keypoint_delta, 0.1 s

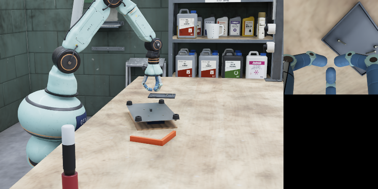R 61 442 2133, 1 100 -1, 99 -1 11, 15, tips 0 -16 132, 13 8 132, -13 8 132. Base. Camera 1244, 0 21 98, 100 1 0

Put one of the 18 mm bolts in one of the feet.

R497505522496499502505499502t500500500i501501500m499501500 B500500500
